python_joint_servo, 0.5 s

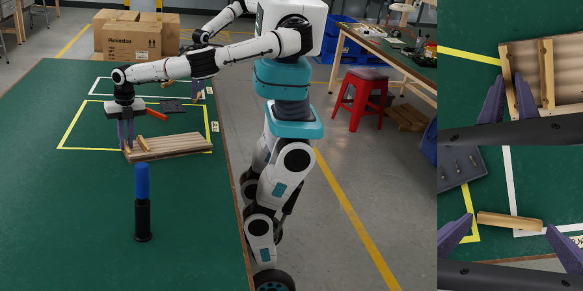R joints 85 73 -115 115 -105 64 58, 356 -350 39, 0 1 -100, -20 -98 -1, 128. L joints 77 25 -99 55 -90 71 -34, 584 220 31, 0 -1 -100, -90 -43 1, 18. Torso joints 388. Base. Camera 314 1519 724, -4 -89 -46, -100 0 7
right.servo_j([1.479, 1.271, -2.001, 2.011, -1.832, 1.119, 1.010])
right.gripper.move(0.128)
left.servo_j([1.348, 0.432, -1.735, 0.954, -1.578, 1.241, -0.592])
left.gripper.move(0.018)
torso.move(0.388)
base.move(0.000, 0.000, 0.000)

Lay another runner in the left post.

right.servo_j([1.421, 1.233, -2.014, 1.963, -1.867, 1.057, 1.022])
left.servo_j([1.341, 0.425, -1.739, 0.943, -1.580, 1.239, -0.594])
left.gripper.move(0.000)
